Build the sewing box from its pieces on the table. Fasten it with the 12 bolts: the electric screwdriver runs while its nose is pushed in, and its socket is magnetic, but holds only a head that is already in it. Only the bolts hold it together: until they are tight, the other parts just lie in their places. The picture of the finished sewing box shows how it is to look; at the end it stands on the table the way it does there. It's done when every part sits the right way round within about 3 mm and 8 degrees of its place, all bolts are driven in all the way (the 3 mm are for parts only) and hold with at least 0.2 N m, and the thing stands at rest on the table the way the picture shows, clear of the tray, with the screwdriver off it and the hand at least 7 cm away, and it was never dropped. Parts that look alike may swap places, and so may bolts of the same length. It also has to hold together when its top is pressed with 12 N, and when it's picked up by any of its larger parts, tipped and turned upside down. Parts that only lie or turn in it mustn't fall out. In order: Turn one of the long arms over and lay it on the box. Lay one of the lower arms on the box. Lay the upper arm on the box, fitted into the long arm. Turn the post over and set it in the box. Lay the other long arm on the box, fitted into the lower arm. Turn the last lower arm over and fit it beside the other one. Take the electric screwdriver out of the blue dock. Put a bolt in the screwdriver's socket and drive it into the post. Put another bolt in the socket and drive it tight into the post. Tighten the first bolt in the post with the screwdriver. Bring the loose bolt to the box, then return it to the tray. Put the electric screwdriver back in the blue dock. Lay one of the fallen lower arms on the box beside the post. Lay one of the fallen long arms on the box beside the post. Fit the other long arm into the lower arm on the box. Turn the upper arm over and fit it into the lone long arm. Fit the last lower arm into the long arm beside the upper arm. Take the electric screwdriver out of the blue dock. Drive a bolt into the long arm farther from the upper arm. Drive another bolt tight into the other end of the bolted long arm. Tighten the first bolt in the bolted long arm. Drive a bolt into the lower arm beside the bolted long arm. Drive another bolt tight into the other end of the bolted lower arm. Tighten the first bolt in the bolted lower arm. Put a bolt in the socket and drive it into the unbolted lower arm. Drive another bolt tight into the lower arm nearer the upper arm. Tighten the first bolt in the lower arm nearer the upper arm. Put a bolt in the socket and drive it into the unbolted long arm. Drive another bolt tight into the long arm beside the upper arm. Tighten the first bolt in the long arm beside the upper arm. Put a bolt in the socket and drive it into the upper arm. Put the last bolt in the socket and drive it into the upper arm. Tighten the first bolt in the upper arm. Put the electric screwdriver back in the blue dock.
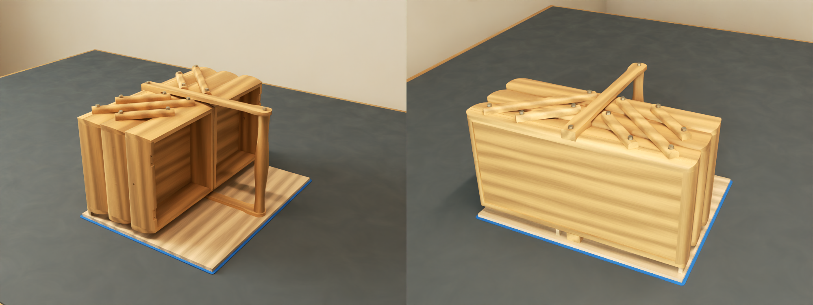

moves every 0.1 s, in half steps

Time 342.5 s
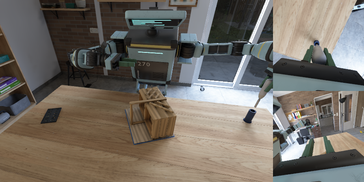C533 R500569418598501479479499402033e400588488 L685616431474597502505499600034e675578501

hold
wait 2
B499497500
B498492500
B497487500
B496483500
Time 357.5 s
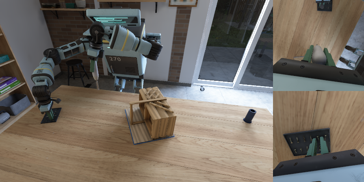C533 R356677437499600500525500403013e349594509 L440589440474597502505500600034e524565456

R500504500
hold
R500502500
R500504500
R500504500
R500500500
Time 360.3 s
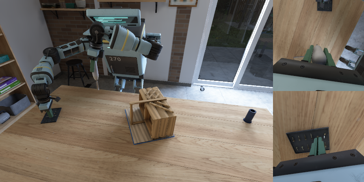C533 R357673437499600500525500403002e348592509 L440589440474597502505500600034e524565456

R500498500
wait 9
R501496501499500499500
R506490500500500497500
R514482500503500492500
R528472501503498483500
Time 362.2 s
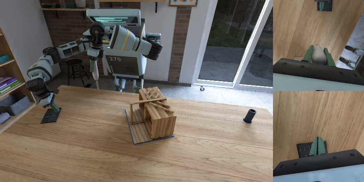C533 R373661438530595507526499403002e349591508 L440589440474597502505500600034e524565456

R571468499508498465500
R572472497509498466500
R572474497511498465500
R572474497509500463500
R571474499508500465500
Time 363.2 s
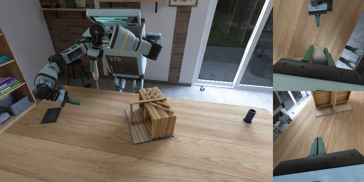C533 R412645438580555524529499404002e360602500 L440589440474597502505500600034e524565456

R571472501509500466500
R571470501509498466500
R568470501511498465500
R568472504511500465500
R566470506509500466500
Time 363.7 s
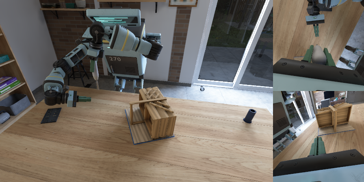C533 R431638439593524529529500404002e368610498 L440589440474597502505500600034e524565456

R561470505508498470500e524520493
R552472505506498475500
R541480505505500482500
R525488503
R514492503500500497500
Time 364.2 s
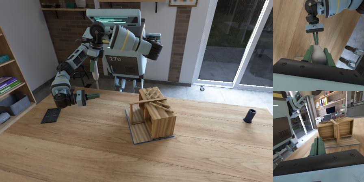C533 R444631441595504530530499405002e372615497 L440589440474597502505499600034e524565456

hold
hold
hold
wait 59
L504506501
L508516503
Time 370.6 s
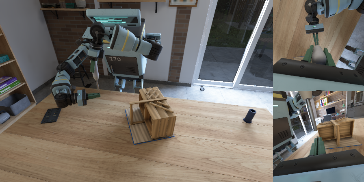C533 R445631441595503530530499405002e372615497 L441590440474597502505500600034e524566456

L508520503
L504516501
L500516500
L500516500
L500512500
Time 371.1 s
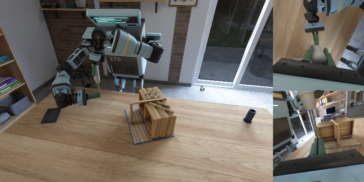C533 R445631441595504530530499405002e372615497 L442595441474597502505500600034e526569455

L500510500
R501496499501500499500 L500512500
R501494499 L500512500
L500510500
L500512500
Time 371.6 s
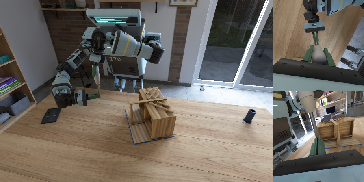C533 R445631441595504530530500405002e373615497 L442596440474597502505500600034e526570455

L500512500
hold
L500508500
hold
hold
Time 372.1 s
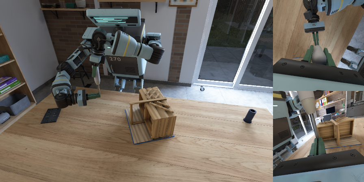C533 R445631441595504530530500405002e372615497 L442597440474597501505500600034e527571455

L501508501
hold
hold
R500496500500500497507
hold
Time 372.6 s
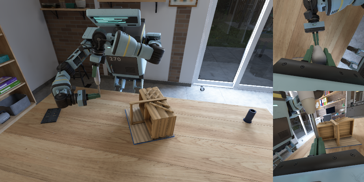C533 R445631440595504530530499405002e372615497 L442597440474597501504500600034e527571455

hold
hold
hold
hold
hold
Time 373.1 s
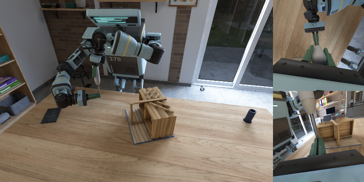C533 R445631441595503530530499405002e373615497 L442597440474597501504500600034e527571455

hold
hold
hold
hold
hold
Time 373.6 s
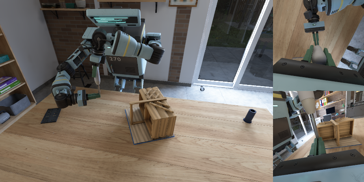C533 R445631441595503530530499405002e373615497 L442597440474597501505500600034e527571455

hold
hold
hold
hold
L499508501
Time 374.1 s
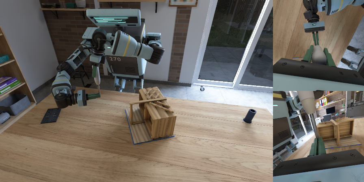C533 R445631441595503530530499405002e373615497 L442597440474597501505500600034e527571455

L500510500
L499510501
hold
hold
hold
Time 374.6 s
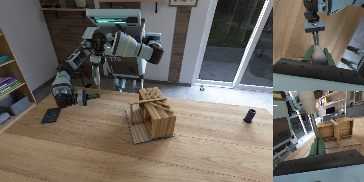C533 R445631441595503529530500404002e372615497 L442597440474597501505500600034e527571455

hold
hold
hold
hold
hold
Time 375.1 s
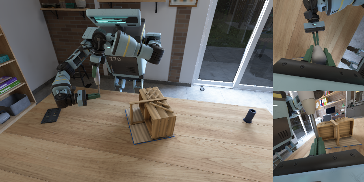C533 R445631441595503530530499405002e372615497 L442597440474597501504500600034e527571455

hold
L501500501
L500494500
hold
R499500501500500500524 L499502501
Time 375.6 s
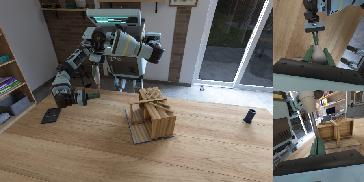C533 R445631441595503530530499405002e373615497 L442596440474597501505500600034e526570455

hold
L500502503
hold
hold
hold
L500494500
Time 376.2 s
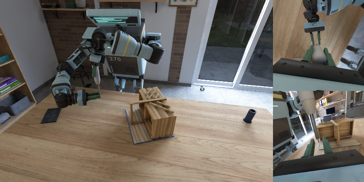C533 R445631441595503530530499405026e372615497 L442596441474597502505499600034e526571455

R497500500 L501480499
R490500498 L504464499
R476502495499500504500 L521462499
R462504495497500508500 L540472498
R449510496495502515500 L565486496e559496496
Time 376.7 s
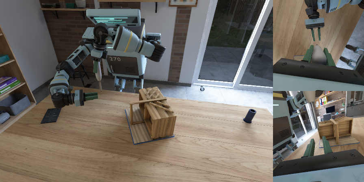C533 R440631440595506530530499405026e371613497 L446590440474597502505500600034e529568455

R435516499494504523503e464474512 L585494493
R426520504492504530500 L593498493
R421516504489504535497 L595494495
R422536511492506538500 L593510493
R421524510491506537497 L592502492
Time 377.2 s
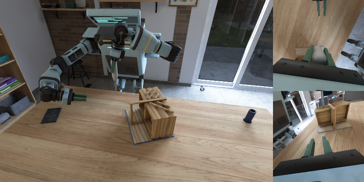C533 R420637440591535524526499403026e359605502 L471589439474597501505500600034e552570456

R421526513492504538500 L593502493
R419526514492504538497 L595502492
R420526515492506538500 L593500493
R419526517492506538497 L593500493
R418528518494506537500 L592500495
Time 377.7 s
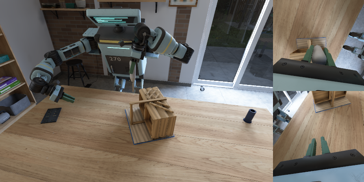C533 R398645443574566515521499402017e348597511 L496590438474597502505500600034e573574463

R419530517494504537497 L593500496
R420532518495504538500 L595502495e567506541
R420532518495506538500e477476531 L595502492
R422534520495506538500 L595500492
R422530517494504537500 L591498493
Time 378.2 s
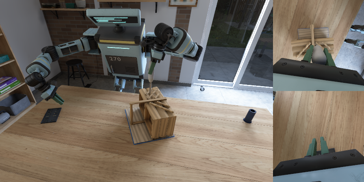C533 R376653448547588507516499401014e341591519 L522590436474596501505500600034e590575475

R423544521495504538500 L588508493
R425536517495506538503 L581502492
R429540518498506538500 L561506497
R430546517496506537497 L540510498
R440544513497504531500 L517508498
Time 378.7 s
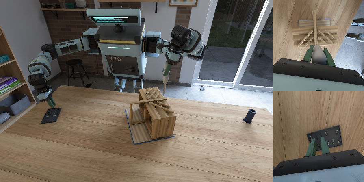C533 R355664452513599501511499401016e337590525 L541593436474597502505499600034e599578485

R452540510500504525497 L504506499
R470530506500502517500
R486520503498500510500
R496508501
hold
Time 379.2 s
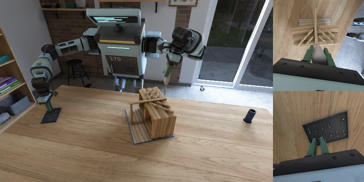C533 R348672454500600500509500400013e337591526 L542594435474597502505499600034e600578485

R500500500
R500500500500500500503
R500500500
hold
R500500500500500500497
hold
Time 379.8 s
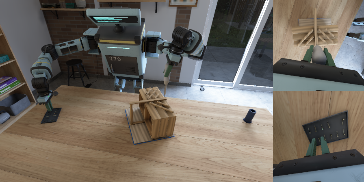C533 R348672454499600499509500400015e337591526 L542594435474597502505499600034e600578485

R500500500500500500497
hold
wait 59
R499502501
R496504501
R492504500
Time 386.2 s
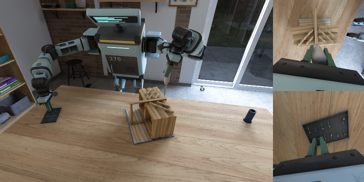C533 R347672454499600500510500400012e337592526 L542594435474597502505499600034e600578485

R493504498
R493506498500498500500
R492508500
R492508500
R492508500
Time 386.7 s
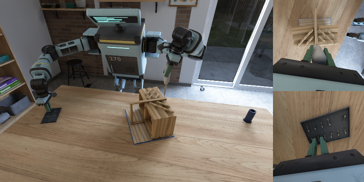C533 R345674453499600500510500401012e338593525 L542594435474597502505499600034e600578485

R492506500500498500500
R492506500
R493506498
R496508499
R497510500
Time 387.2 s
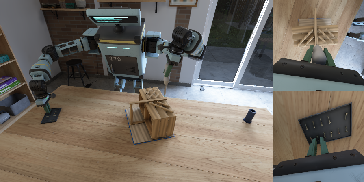C533 R343676453500600500511500401012e338593525 L542594435474597502505499600034e600578485

R499510501
R500508500
R500506500
hold
R500502500
R500504500
R500500500
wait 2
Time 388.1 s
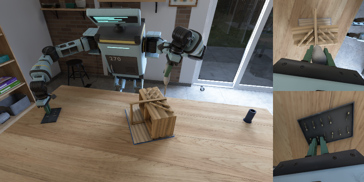C533 R343678453499600500511500401012e338594525 L542594435474597502505499600034e600578485

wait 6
R500500500500500500497
hold
R500500500500500500497
hold
R500500500500500500497
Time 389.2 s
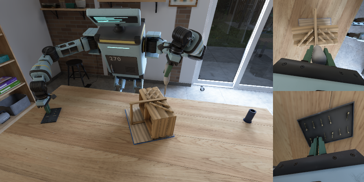C533 R343678453499600500511500401004e338594525 L542594435474597502505499600034e600578485

hold
hold
R500496500
R500492500
R500486500500500500507
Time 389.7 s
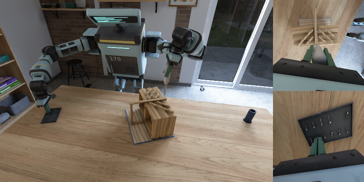C533 R343676453499600500511500401001e338594525 L542594435474597502505499600034e600578485

R500484500
R500484500
R499486501
hold
R500498500
